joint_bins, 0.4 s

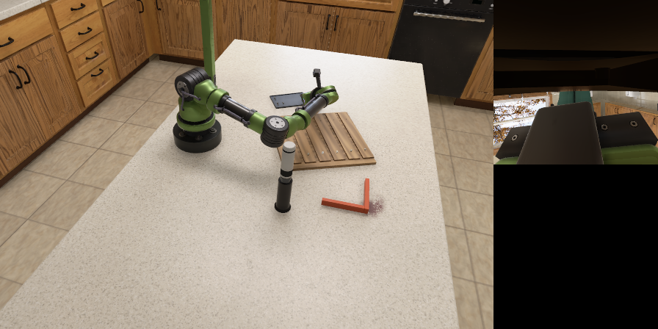R joints 21 102 88 92 -68 66 85, 321 361 24, -44 73 -53, -80 -59 -14, 6. Camera 465 -930 772, -22 72 -66, 95 30 1

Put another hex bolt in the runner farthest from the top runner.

124 108 131 124 130 140 129 0
